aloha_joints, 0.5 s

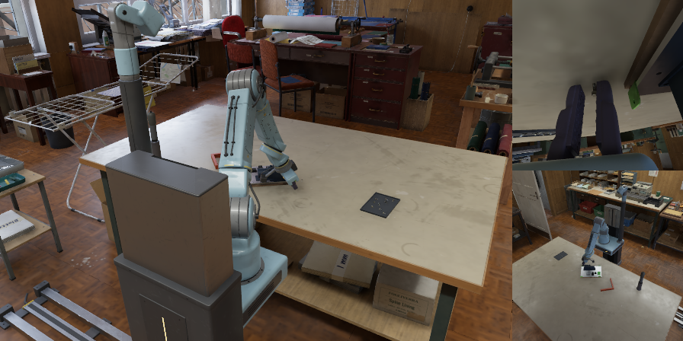R joints -28 42 -15 113 -53 17 100, 578 86 777, 36 -26 -90, 65 76 3, 13. Torso joints 431. Base. Camera -696 -570 1543, 75 49 -44, 54 -84 -2
[-0.488, 0.728, -0.261, 1.980, -0.924, 0.302, 1.752, 0.18, 0.431, 0.000, 0.000, 0.000]

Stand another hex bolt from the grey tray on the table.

[-0.461, 0.689, -0.219, 1.967, -0.909, 0.365, 1.688, 0.18, 0.431, 0.000, 0.000, 0.000]
